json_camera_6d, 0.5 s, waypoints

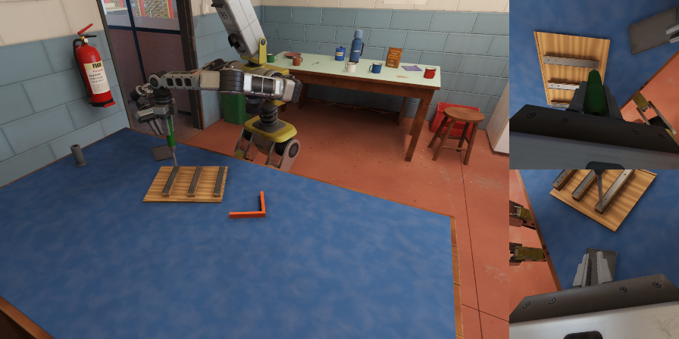R -458 -177 1386, 46 89 5, -70 39 -60, 12. L -354 -161 1200, 1 84 54, 15 -54 83, 28. Base. Camera 734, -1 -84 -55
{"right": {"position": [-0.458, -0.177, 1.386], "rotation": [0.549, -0.245, -0.799, -0.697, 0.394, -0.599], "gripper": 0.012}, "left": {"position": [-0.354, -0.161, 1.200], "rotation": [-0.988, -0.074, 0.134, 0.152, -0.539, 0.828], "gripper": 0.028}, "base": [0.000, 0.000, 0.000]}

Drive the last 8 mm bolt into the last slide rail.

{"right": {"position": [-0.447, -0.145, 1.397], "rotation": [0.868, -0.224, -0.444, -0.320, 0.431, -0.844], "gripper": 0.015}, "left": {"position": [-0.354, -0.245, 1.170], "rotation": [-0.986, -0.082, 0.144, 0.165, -0.539, 0.826], "gripper": 0.000}, "base": [0.000, 0.000, 0.000]}
